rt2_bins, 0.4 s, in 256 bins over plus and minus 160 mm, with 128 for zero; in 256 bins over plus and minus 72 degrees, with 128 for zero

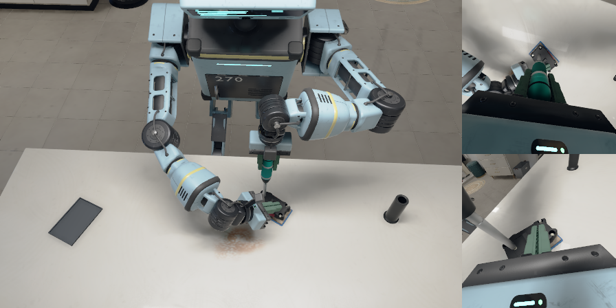R 501 120 49, -44 77 -46, 87 50 1, 2. L 461 80 209, 1 0 -100, 0 100 0, 32. Base. Camera 1127 16 1073, -63 -4 -78, -6 100 0

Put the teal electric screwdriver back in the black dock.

0 130 125 134 128 128 128 241 128 130 133 128 128 128 255 128 128 128
